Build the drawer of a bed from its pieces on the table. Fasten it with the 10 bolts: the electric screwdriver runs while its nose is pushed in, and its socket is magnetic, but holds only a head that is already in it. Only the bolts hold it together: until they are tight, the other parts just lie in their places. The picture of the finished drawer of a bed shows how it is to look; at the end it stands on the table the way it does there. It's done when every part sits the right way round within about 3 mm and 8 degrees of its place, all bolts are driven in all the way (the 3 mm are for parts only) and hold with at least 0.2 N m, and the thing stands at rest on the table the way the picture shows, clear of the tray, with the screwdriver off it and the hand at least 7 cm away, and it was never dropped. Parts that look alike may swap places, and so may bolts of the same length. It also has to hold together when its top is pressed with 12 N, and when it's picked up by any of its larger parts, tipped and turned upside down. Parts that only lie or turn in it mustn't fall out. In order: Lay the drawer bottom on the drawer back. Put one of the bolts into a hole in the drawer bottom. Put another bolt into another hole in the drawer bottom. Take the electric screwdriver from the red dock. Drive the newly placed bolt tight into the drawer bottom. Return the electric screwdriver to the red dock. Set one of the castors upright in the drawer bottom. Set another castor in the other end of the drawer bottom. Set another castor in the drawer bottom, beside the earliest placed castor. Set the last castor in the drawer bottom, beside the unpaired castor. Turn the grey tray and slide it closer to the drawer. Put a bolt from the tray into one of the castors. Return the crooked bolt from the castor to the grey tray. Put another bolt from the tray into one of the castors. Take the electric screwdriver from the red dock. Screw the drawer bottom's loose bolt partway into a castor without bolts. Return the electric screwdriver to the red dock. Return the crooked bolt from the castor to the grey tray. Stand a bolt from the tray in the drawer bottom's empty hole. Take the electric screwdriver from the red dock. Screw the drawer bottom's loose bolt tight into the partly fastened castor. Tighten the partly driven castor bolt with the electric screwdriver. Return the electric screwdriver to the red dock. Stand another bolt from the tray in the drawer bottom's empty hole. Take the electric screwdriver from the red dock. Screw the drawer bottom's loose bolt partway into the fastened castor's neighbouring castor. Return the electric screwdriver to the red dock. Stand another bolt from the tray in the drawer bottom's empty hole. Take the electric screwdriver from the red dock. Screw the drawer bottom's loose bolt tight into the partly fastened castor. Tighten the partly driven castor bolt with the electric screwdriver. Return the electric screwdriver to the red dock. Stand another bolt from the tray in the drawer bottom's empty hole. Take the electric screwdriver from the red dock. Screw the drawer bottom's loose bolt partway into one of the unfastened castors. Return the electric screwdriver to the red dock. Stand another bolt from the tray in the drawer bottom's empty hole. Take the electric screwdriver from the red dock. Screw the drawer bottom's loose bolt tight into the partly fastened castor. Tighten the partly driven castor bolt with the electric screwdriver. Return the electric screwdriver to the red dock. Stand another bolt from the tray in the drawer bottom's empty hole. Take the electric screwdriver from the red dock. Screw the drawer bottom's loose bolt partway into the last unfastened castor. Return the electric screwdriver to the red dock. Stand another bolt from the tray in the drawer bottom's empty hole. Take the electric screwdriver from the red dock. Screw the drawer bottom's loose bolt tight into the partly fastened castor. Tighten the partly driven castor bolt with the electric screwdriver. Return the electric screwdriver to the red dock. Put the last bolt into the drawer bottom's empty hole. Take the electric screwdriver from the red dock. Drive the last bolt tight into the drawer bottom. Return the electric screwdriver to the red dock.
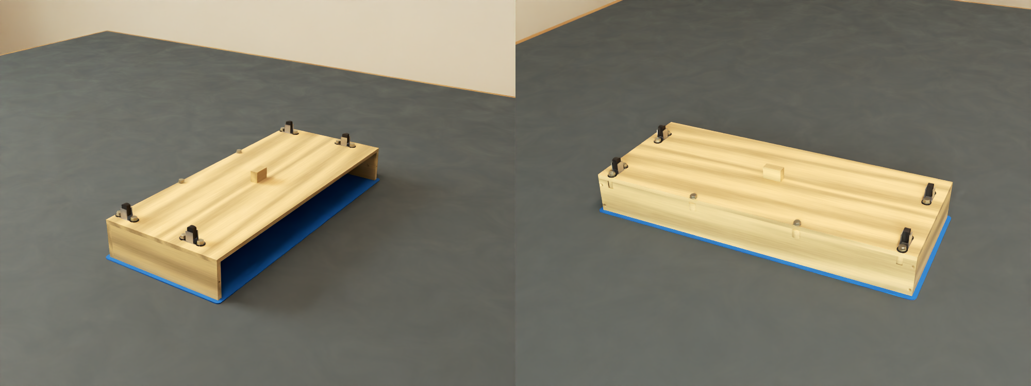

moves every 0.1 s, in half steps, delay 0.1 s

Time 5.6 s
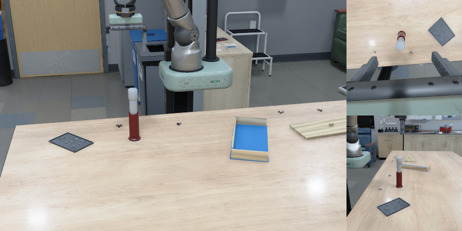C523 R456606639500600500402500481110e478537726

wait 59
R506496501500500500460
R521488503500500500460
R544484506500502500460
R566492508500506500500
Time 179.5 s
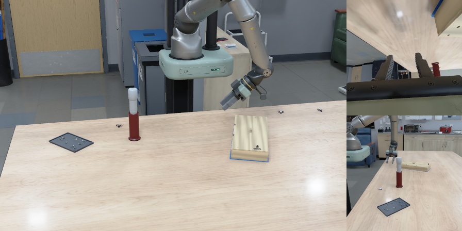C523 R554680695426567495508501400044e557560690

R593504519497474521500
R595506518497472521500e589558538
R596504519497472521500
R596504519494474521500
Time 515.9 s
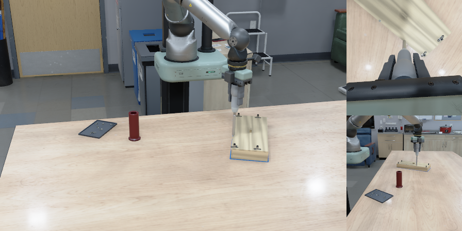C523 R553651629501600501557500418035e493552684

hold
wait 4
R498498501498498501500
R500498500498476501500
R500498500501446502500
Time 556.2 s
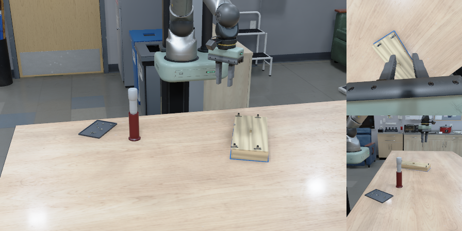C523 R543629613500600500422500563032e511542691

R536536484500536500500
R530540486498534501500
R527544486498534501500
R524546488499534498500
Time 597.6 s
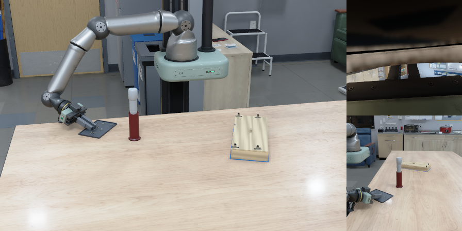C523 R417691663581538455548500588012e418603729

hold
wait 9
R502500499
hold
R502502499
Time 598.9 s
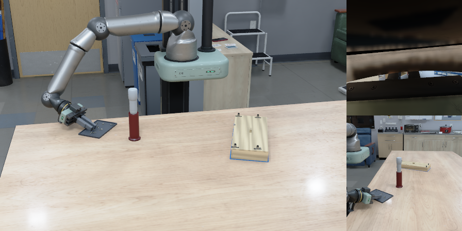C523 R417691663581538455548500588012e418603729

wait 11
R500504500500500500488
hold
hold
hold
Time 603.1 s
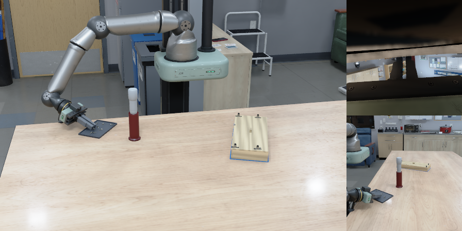C523 R417687663581538455548500587006e418600729

R499414498503498503500
R499402498505494506500
R500402500506492511500
R503402500506492513500
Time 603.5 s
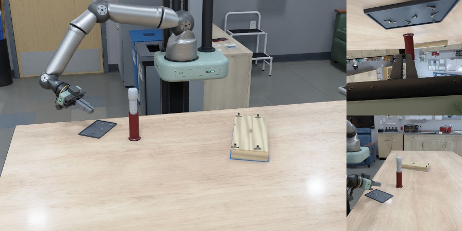C523 R417667663580544459546500589006e421580729

R504402502507490515500
R506404501508490516500e538416502
R507404496508490516500
R516404494507490515500
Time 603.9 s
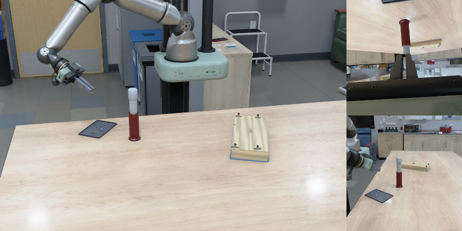C523 R418645663576556467539501592006e430560730

R528406487507490515500
R544418487508490516500
R560428484507490518500
R573442481506490516500
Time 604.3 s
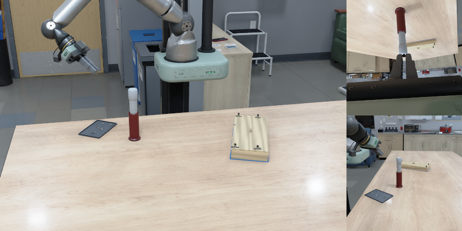C523 R428627660570567476532500595006e443543729

R582454477506490516500
R588468474506490516500
R593480475504490517500
R596492475504490517500e559460496
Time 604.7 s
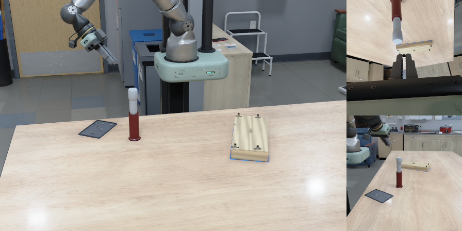C523 R447619655562576483525501597006e459531728

R596498472505490519500
R596500472505490519500
R598498474504490517500
R596500475504490517500
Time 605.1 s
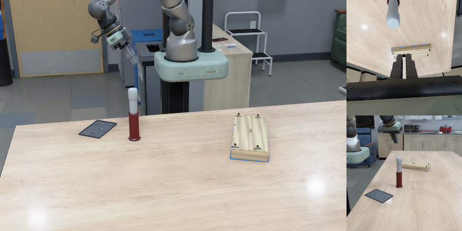C523 R466619650553584490518500598006e468526726

R595502474502490519500
R596502475502490519500
R597498477501490517500
R597500477501490517500
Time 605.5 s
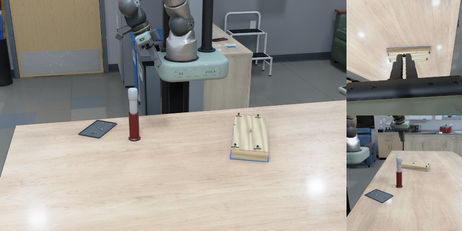C523 R490620644540592496510500600006e483521724

R599500475502490519500e540498485
R598500474501492517500
R595502476501492517500
R597504477500490518500
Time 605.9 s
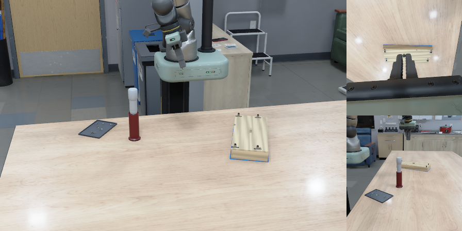C523 R509620639529596499504500600006e490521721

R598504474500490518500
R596508475500490518500
R593518478500490518500
R589534479498490517500
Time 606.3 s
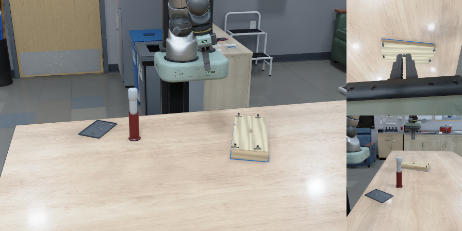C523 R533622634513599501495500600006e503525712

R583550478498490517500
R570564484498492520500
R555576488498492520500
R539588491497490518500e543542454
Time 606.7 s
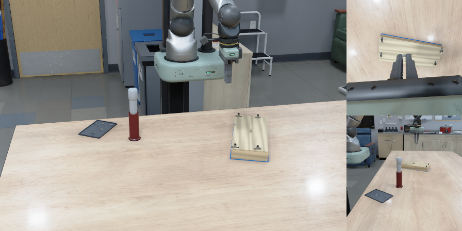C523 R547633631500600501489499599006e513530704

R525596492496490517500
R513598494496492514500
R506596498499494511500
R500588500498496507500
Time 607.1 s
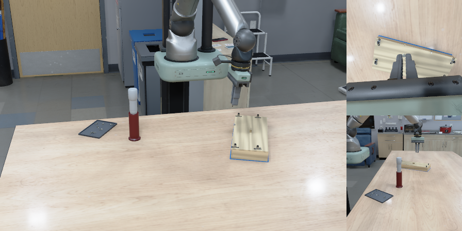C523 R552655629488599498482500598006e523540694

R498574501498496504500
R500556503
R501544502
R498524501
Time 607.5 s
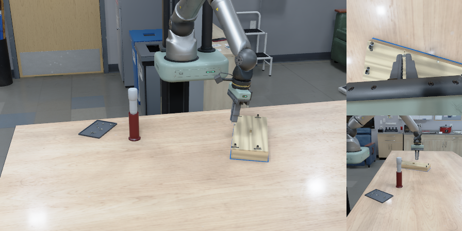C523 R552671629486599498480500598006e528550688

R500508500
R500500500
hold
hold
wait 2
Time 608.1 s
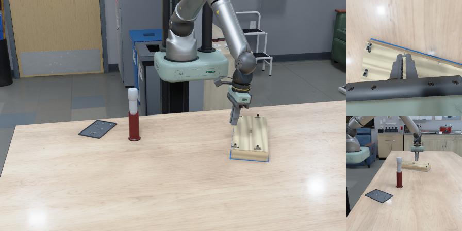C523 R552672629486599497480500598006e529550688

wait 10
R500502500
R504512502
R510526502
R513530503497500500500e508518491
R511528501
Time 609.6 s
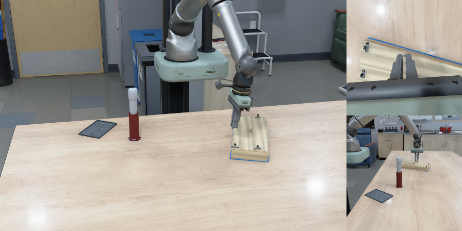C523 R554676630486599497480500598006e530553686

R507524499
R503520500
R500514500
R500510500
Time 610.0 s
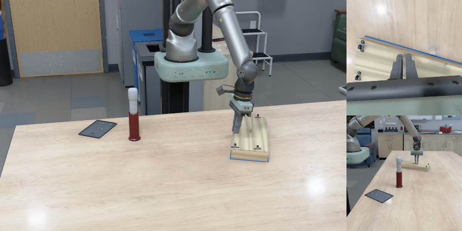C523 R554681630486599496480501598006e531556685

R502510499
R500510500
hold
R500502500
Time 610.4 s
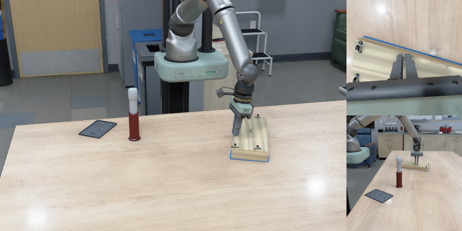C523 R555683630486599496480501598006e532557684

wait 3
R500500500
R500502500
R499504498
R497506500
R497506500
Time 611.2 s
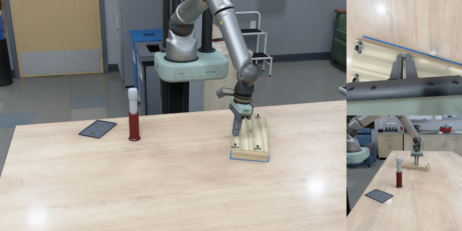C523 R555683630486599496480501598006e532557684

hold
hold
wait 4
R500502500
hold
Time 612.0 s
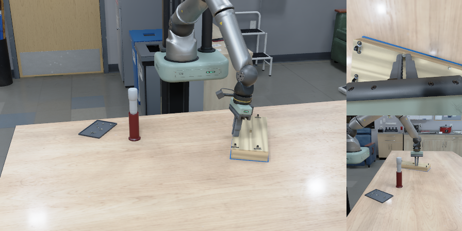C523 R555684630486599496480501598006e532557684

R500502500500500500514
R499502498500500500505
hold
hold
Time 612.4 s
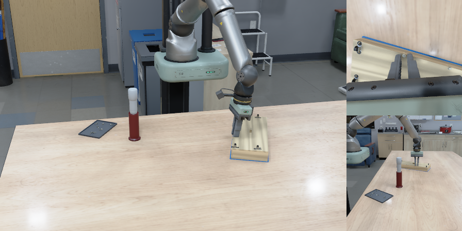C523 R554684629486599496480501598011e532558684

hold
hold
hold
hold
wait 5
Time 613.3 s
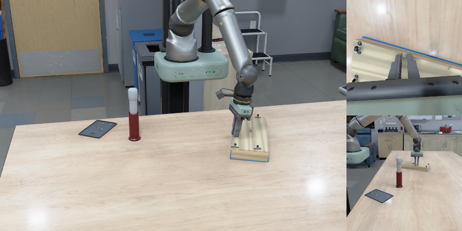C523 R554684629486599496480501598011e532558684

hold
hold
hold
hold
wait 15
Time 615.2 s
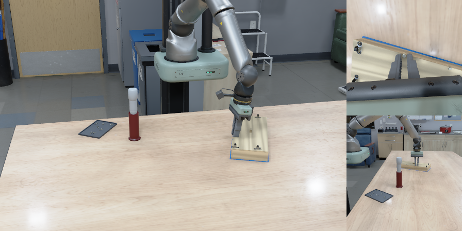C523 R554684629486599496480501598011e532558684

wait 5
R500500500
R498484501
R493464504500500500540
R473450504500498500540
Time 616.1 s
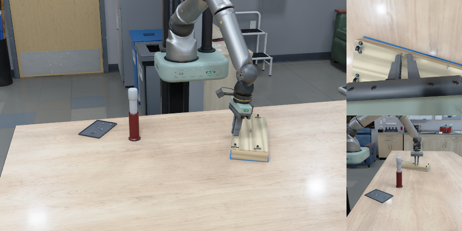C523 R554681630486599496480501598011e532557684

R450446508502498499540
R431446513500496497540
R419448515502494496540e432448528
R415452516502492496540
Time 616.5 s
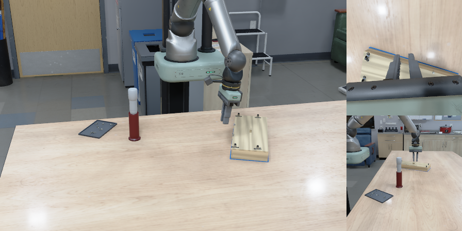C523 R540668632488599496477501597047e520544691

R412456516502492496513
R412458519502494496500
R410460517502494496500
R409462515502492496500
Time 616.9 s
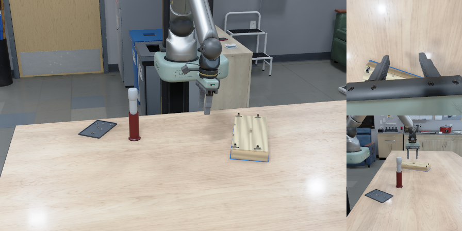C523 R520659636491600496472501596060e506535698

R411464514502492496500e437476534
R412462516503494497500
R410462517503494497500
R413462517502494496500
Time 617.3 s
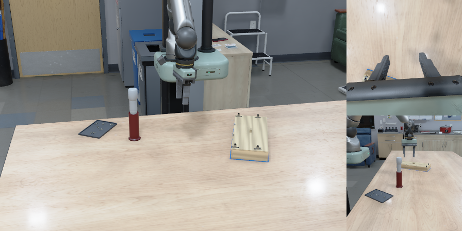C523 R500650639494600497466501594060e493530706

R412462516502494496500
R412462516502492496500
R412462516502492496500
R412466516503494497500e457494530
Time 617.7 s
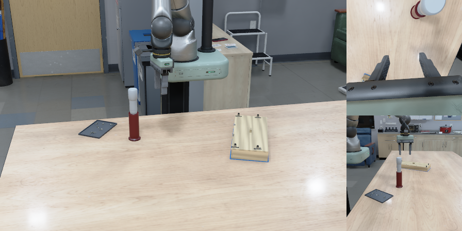C523 R480642643498600498461501592060e485526714

R412468516503494497500
R418474513503494497500
R431482510
R453496505
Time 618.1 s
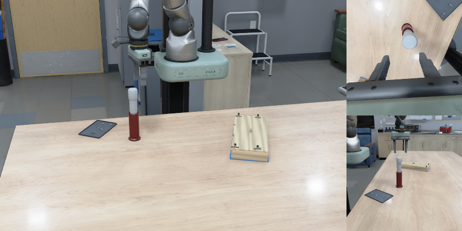C523 R463636645500600500458500591060e477526719

R470508504500500500500
R486508501
R494504499
hold
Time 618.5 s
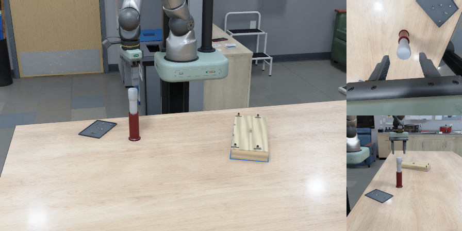C523 R458637646500600500458500591060e475527719

hold
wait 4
R500504500500500500496
R501522502
R501542502
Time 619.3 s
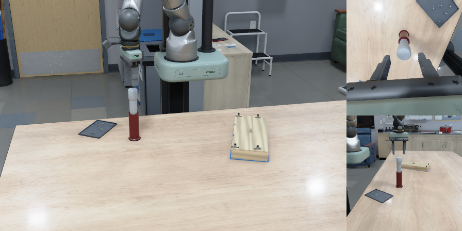C523 R459639646500600500458500591056e475528718

R499562498
R499572498
R500568500
R501558502
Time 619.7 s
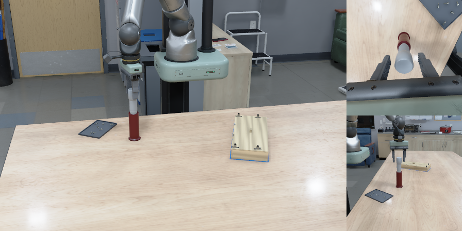C523 R459652646500600500458500591056e472532713

R498544501
R500530500e487516487
R502516499
hold
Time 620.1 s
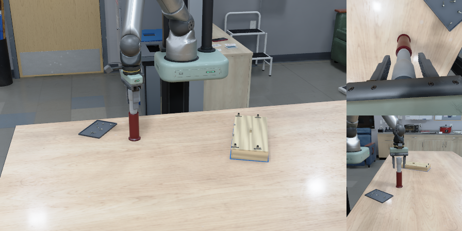C523 R458661646500600500458500591056e470536708

hold
R500500500500500500460
R500500500500500500460
R500500500500500500460
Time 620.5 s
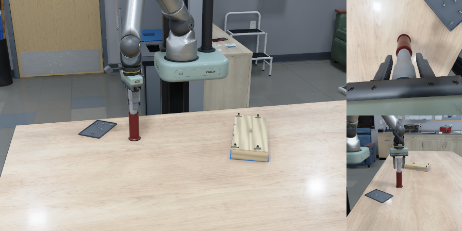C523 R459661646500600500458500591035e470537708

R498500501500500500490
R498500501500500500490
R498500501500500500490
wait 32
R498498501
R500480500
R501456502
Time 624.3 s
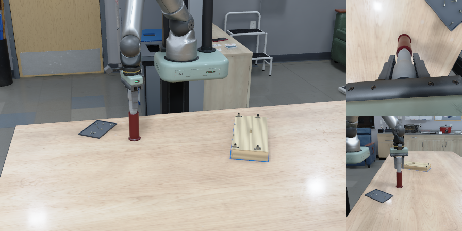C523 R459660646500600500458500591035e470536708

R503430500
R502414499
R499404498
R503402497
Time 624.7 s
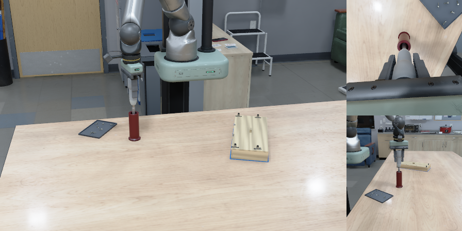C523 R459644646500600500458500591035e474528716

R521416493500502500500
R545438489500506500500
R572470487502514499500e529488504
R592494486500520500500
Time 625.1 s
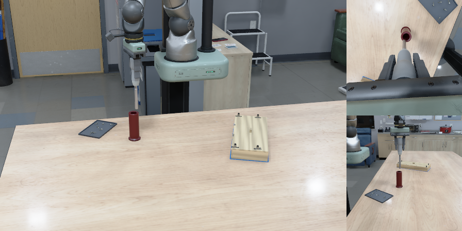C523 R466628644500600499461500592035e481523721

R601508484500522500500
R604510484500524500500
R601516484500524500500
R600518483500524500500
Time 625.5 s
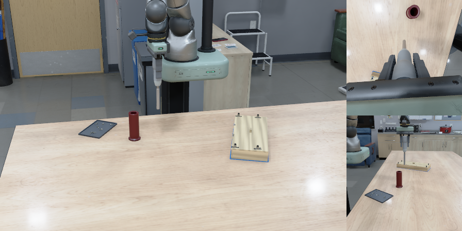C523 R488630641499600500478500598035e490523717

R597518482500524500500e530510473
R597518482500524500500
R597520482500524500500
R598518481499522498500
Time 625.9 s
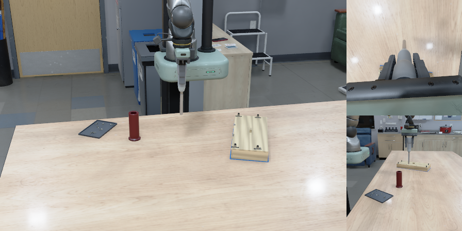C523 R510635637499600500496500600035e498526710

R597516482499522498500
R595516484500524500500
R595520484500524500500
R593520483500522500500e543524470
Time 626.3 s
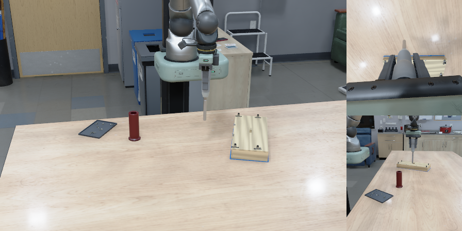C523 R531639633499600501514500599035e508530704

R579520486500516500500
R565522491499510498500
R543524493499506498500
R523522494
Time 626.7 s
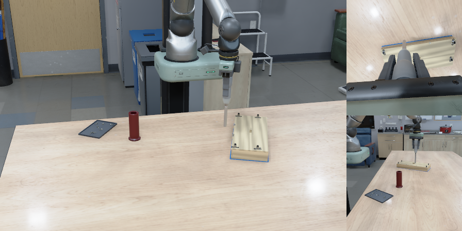C523 R548644631500600500525500597035e516535698

R509514498
hold
hold
hold
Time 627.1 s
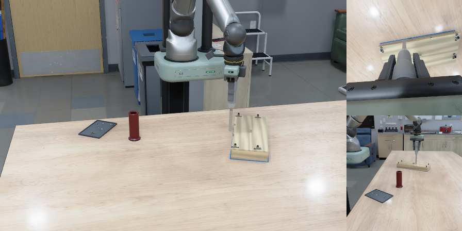C523 R549647630500600500526500597035e517536697

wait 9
R502498499
R507502496
R515508496
R515512496
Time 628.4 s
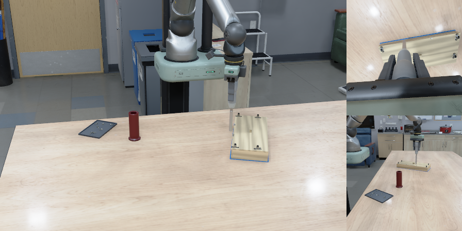C523 R551647630500600500526500597035e518537696

R512512495
R505506496
R500502497
R499502498
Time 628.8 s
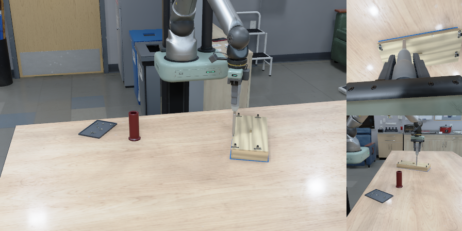C523 R553650629500600500526500597035e519539695

R500502500
R500502500
R500502500500498500500
R498502501500482500500
